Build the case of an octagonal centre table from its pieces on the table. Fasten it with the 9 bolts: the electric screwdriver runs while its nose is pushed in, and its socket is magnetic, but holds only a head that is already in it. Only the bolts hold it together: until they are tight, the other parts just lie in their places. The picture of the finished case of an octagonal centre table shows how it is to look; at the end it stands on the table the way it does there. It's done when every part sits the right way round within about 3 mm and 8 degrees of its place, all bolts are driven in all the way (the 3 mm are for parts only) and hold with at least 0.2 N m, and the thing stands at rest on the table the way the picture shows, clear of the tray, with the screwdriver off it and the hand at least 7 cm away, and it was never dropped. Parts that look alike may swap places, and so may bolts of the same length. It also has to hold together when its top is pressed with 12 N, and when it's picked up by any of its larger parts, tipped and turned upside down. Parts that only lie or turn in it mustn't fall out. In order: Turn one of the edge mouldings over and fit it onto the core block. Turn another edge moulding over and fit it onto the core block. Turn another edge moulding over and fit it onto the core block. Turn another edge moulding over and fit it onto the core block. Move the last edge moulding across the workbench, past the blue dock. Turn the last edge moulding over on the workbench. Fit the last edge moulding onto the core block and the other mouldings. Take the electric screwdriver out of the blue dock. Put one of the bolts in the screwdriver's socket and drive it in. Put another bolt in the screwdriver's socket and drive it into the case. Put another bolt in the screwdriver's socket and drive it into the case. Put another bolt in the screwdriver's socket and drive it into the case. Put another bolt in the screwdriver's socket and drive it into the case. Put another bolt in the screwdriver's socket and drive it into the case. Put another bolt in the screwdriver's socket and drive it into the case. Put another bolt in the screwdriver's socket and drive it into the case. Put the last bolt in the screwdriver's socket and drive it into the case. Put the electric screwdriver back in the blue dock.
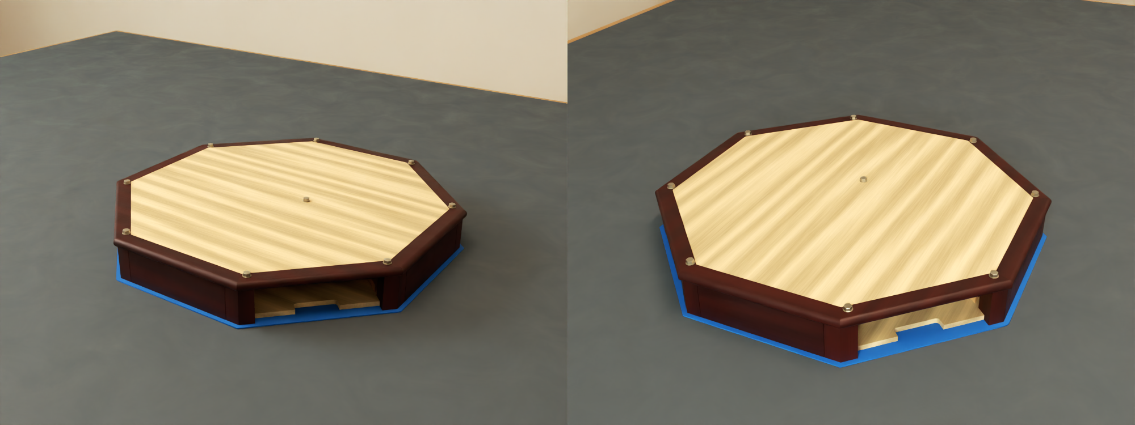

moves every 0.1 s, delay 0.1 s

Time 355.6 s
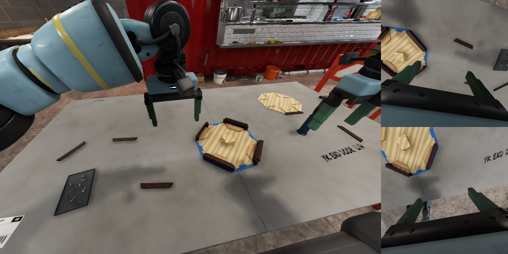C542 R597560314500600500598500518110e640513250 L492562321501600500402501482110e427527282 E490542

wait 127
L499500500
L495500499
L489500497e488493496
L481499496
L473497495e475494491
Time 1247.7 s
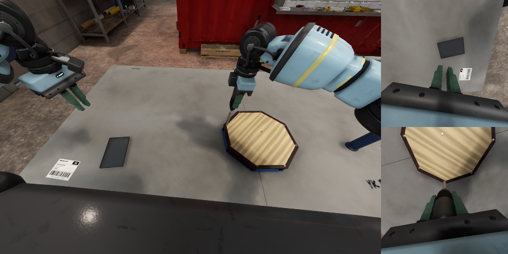C554 R546592343500600500492500400036e600543288 L417576322500600500464499407011e368547268 E505554

hold
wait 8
R500501499
R500502499
R500503500
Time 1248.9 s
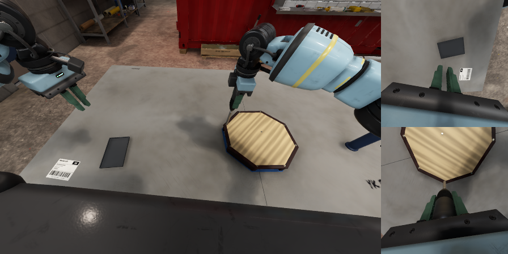C554 R546592343500600500492500400036e600543288 L417576322500600500464499407011e368547268 E505554

R500502500
R500502500
R500501500
hold
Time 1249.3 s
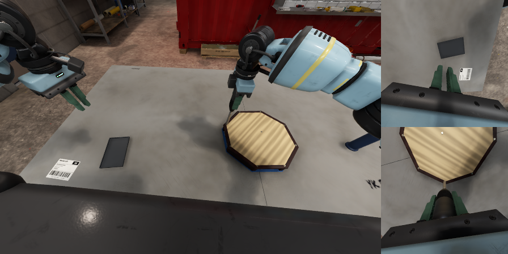C554 R546593343500600500492500400036e600544288 L417576322500600500464499407011e368547268 E505554

hold
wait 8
R500501499
R500502499
R500504500
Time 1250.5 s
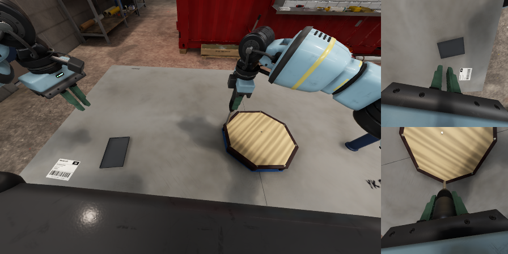C554 R546594343500600501492501400036e600544288 L417576322500600500464499407011e368547268 E505554

R500505500
hold
R500504500
R500505500
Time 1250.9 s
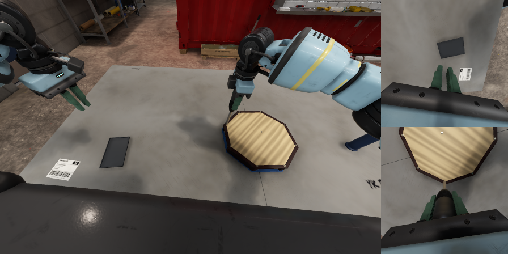C554 R546594343500600501492501400036e600544288 L417576322500600500464499407011e368547268 E505554

hold
R500505500
hold
R500505500
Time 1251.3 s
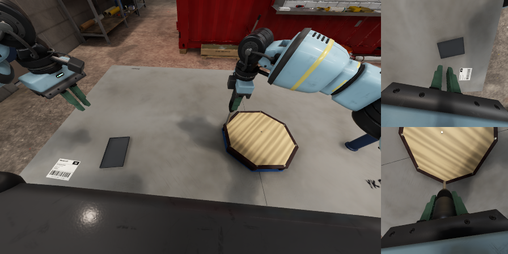C554 R546594343500600501492501400036e600544288 L417576322500600500464499407011e368547269 E505554

hold
R500505499
hold
R501505499
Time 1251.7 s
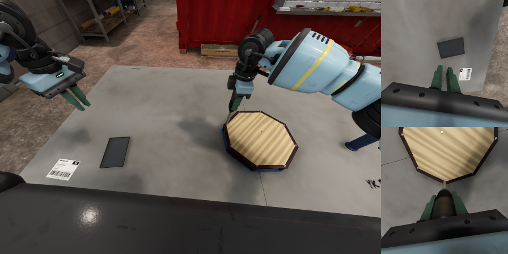C554 R546595343501600501492501400036e600545288 L417576322500600500464499407011e368547269 E505554

R501505500
R501506500
hold
R501505500
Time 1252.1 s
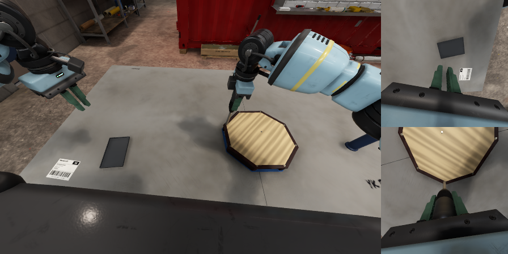C554 R546595343500600501492501400036e600545288 L417576322500600500464499407011e368547269 E505554

hold
R500505500
hold
hold
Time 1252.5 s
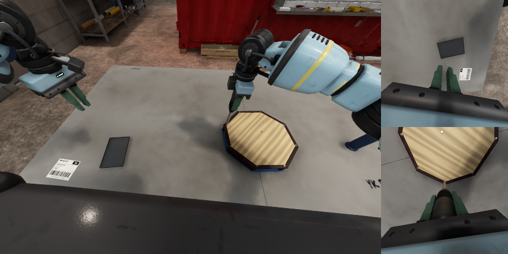C554 R546595343500600501492501400036e600545288 L417576322500600500464499407011e368547269 E505554

R500505500
hold
R500506500
hold
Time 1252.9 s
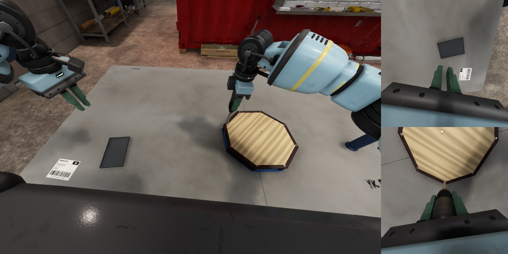C554 R546595343500600501492501400036e600545288 L417576322500600500464499407011e368547269 E505554

hold
hold
hold
hold
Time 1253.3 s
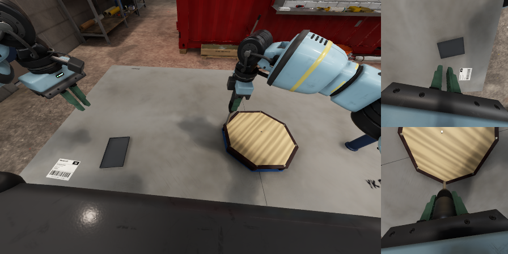C554 R546595343501600501492501400036e600545288 L417576322500600500464499407011e368547269 E505554

hold
R501505500
hold
R500506500
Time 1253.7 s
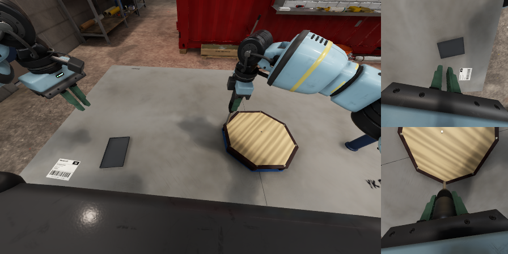C554 R546596343500600501492501400036e600545288 L417576322500600500464499407011e368547269 E505554

hold
R500505500
hold
hold
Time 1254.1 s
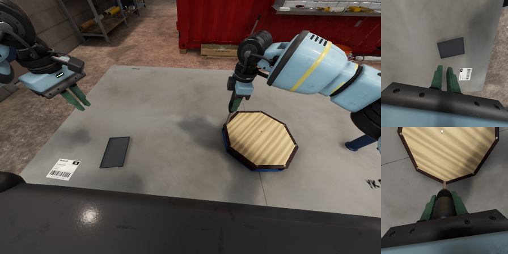C554 R546596343501600501492501400036e600545288 L417576322500600500464499407011e368547269 E505554

hold
hold
R501505500
hold
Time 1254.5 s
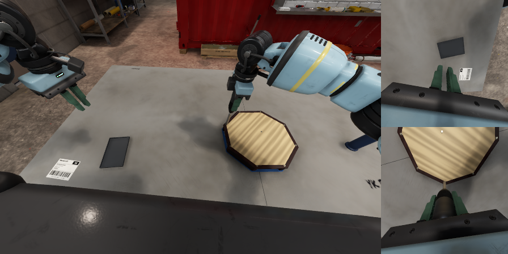C554 R546596343500600501492501400036e600545288 L417576322500600500464499407011e368547269 E505554

hold
R500505500
Re498524499
hold
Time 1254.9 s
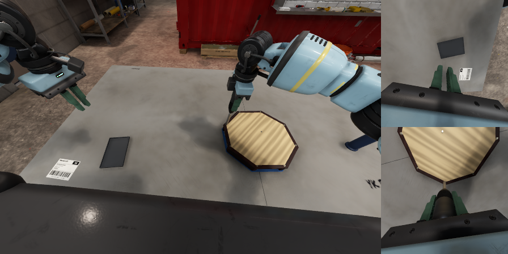C554 R546596343501600501492501400036e599549288 L417576322500600500464500407011e368547269 E505554

hold
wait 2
R500506500
hold
hold
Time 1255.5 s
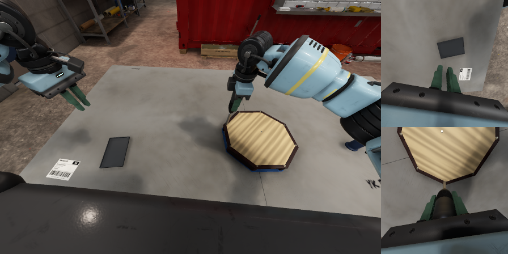C554 R546596343500600501492501400036e599551288 L417576322500600500464499407011e368547269 E505554

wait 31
R500504499
R501503499
R501501500
R500499500
R500493499
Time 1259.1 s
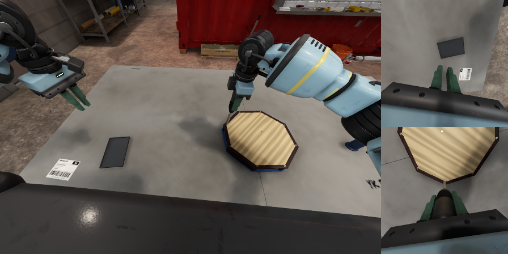C554 R546595343500600501492501400036e599550288 L417576322500600500464499407011e368547268 E505554

R500487499
R500477499
R500472499
R500472500
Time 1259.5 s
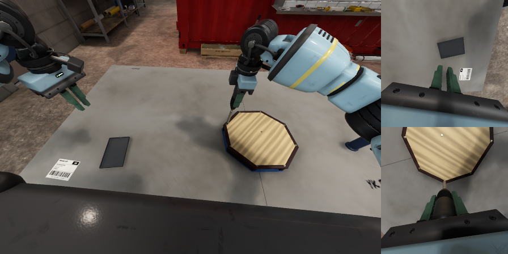C554 R546587343501600500492500400036e599546288 L417575322500600500464499407011e368547268 E505554

R500474501e499480501
R500480501
R500484500
R499490499
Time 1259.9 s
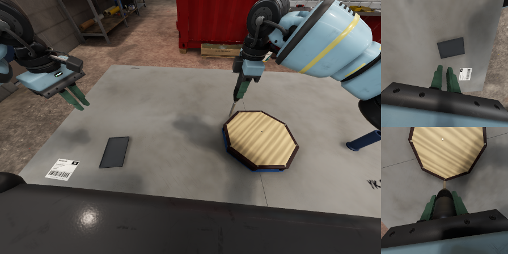C554 R546577343500600500492500400036e598539289 L417575322500600500464499407011e368546268 E505554

R500497500
hold
hold
hold
hold
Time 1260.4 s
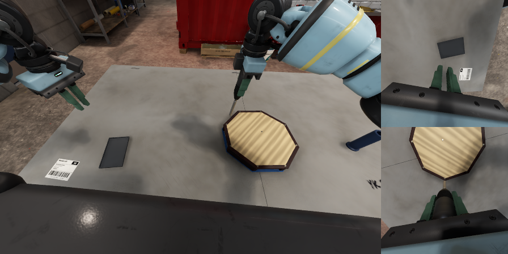C554 R546577343500600500492500400036e598539289 L417575322500600500464499407011e368546268 E505554

B499499500
B498495500
B497491500
B496487500
B494483500
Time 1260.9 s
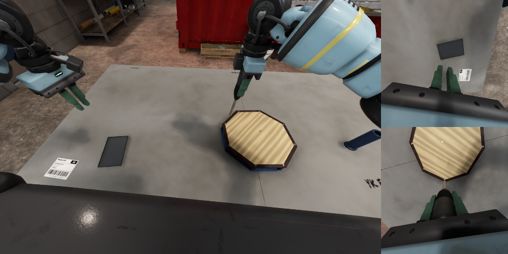C554 R546577343501600500492500400036e598539288 L417575322500600500464499407011e368546268 E505554

B492479500
B491475500
B490473501
B489470501
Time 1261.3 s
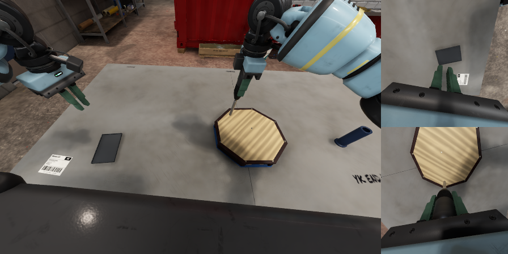C554 R546577343500600500492500400036e598539289 L417575322500600500464499407011e368546268 E505554

B488468500
B487466500
B487464500
B487463501
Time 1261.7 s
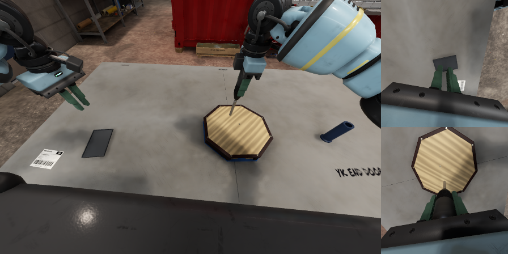C554 R546577343500600500492500400036e598539289 L417575322500600500464499407011e368546268 E505554

B486463501
B486463500
B487463500
B487464500
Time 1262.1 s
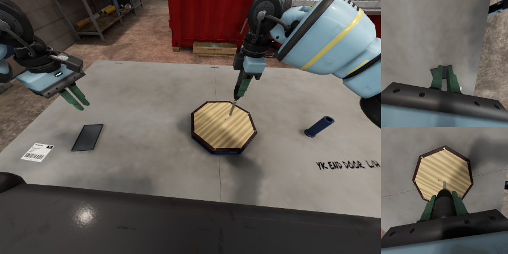C554 R546577343500600500492500400036e598539289 L417575322500600500464499407011e368546268 E505554

B487466500
B488468500
B489470501
B490472501
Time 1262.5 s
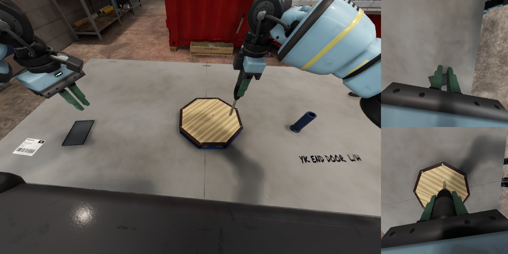C554 R546577343500600500492500400036e598539289 L417575322499600500464499407011e368546268 E505554

B491475500
B492479500
B494483500
B495486500
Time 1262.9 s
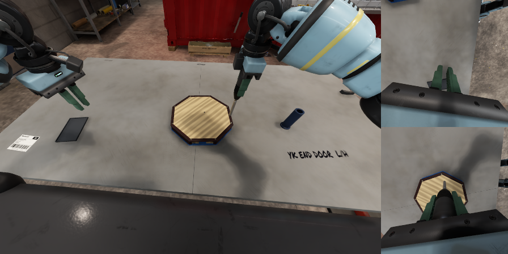C554 R546577343500600500492500400036e598539289 L417575322499600500464499407011e368546268 E505554

B496490500
B498495500
hold
hold
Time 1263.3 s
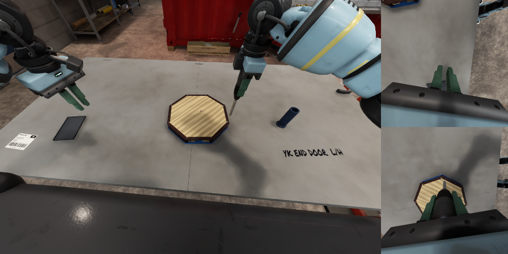C554 R546577343500600500492500400036e598539289 L417575322499600500464499407011e368546268 E505554

hold
hold
hold
hold
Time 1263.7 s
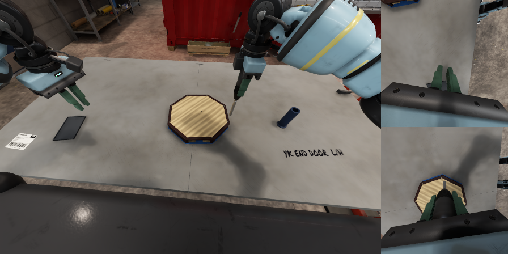C554 R546577343500600500492500400036e598539289 L417575322500600500464499407011e368546268 E505554

hold
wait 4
E495497
E474488
E442475
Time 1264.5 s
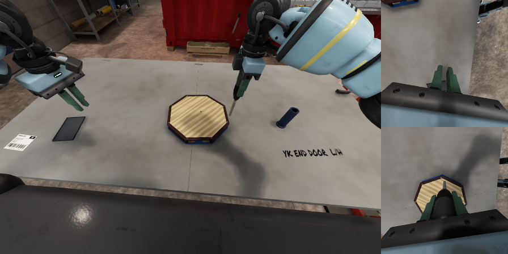C553 R543577344500600500495500400036e596539291 L414575319500600500467499406011e367547264 E503553

E410461
E391453
E391453
E410462
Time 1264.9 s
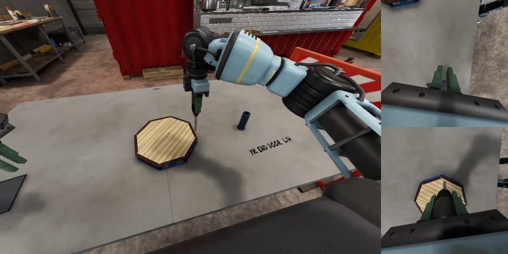C543 R493581349500600500536500407036e563543323 L385579274500600499508499400011e365550204 E479543

E444476
hold
hold
hold
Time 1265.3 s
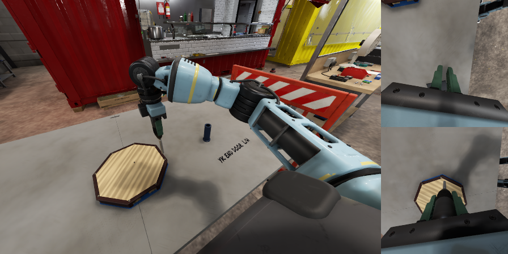C538 R470582344500600500553500415036e544545332 L379581250500600499527499404011e372552177 E468538

hold
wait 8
R501497501
R504494504
R509491508e509488501
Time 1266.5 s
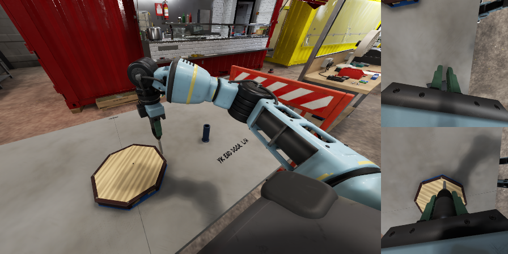C538 R470582345500600500553500415036e544544332 L379581249500600499528499404011e373552177 E468538

R515488513
R521484518
R527482524e520489502
R531483529e523483501
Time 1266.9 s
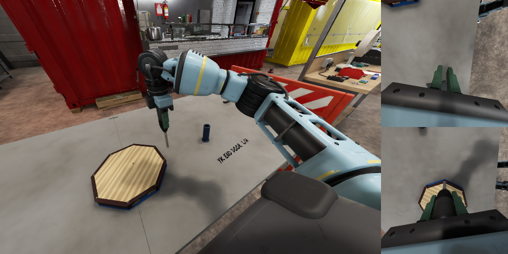C538 R479575352500600500553500415036e552539333 L379580249500600499528499404011e373552177 E468538

R535486532 Le500498500
R537488534
R538491534
R537495534
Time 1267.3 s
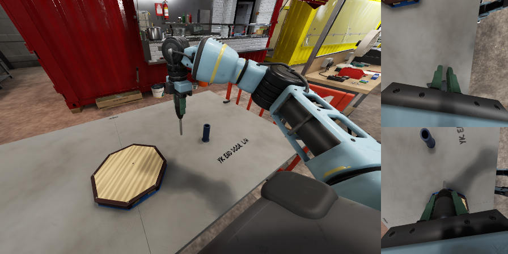C538 R495570367500600500553500415036e562535333 L379580249500600499528499404011e372552177 E468538

R536495533
R537498532
R538500533
R536503533
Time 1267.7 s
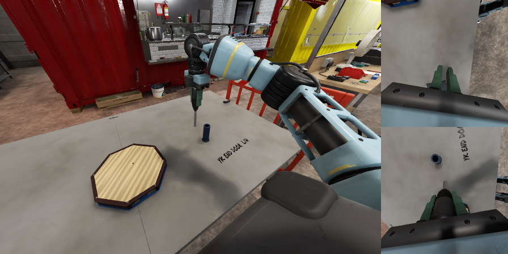C538 R512570382500600500553500416036e568535333 L379580249500600499528499404011e372552177 E468538

R532507530
R526513525
R521518518
R515522512
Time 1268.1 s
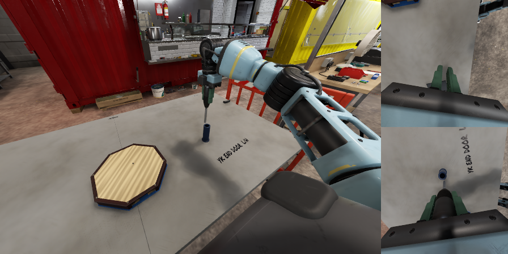C538 R524575393500600500553500415036e570537333 L379580249500600499528499404011e372552177 E468538

R508526507
R503530503
R500532500e504511500
R499532499 Le500500500
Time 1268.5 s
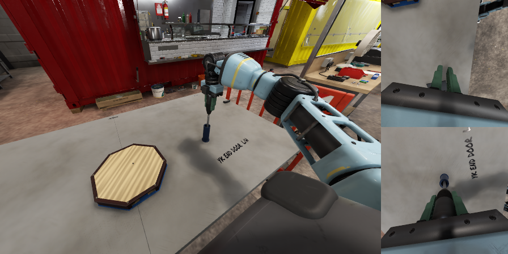C538 R526590395500600500553500415036e572544334 L379581250500600499527499404011e372552177 E468538

R499530500e503512500
R501530499
R498518501
R500519499
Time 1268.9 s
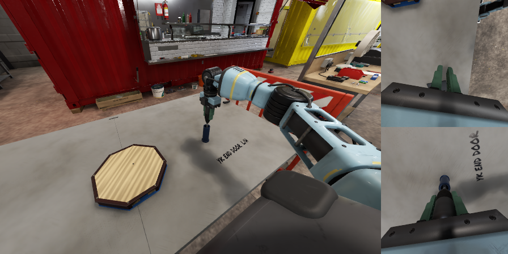C538 R526603395500600500553500415036e572550334 L379581250500600499527499404011e372552177 E468538

R499510500
R500505500
hold
R500499500
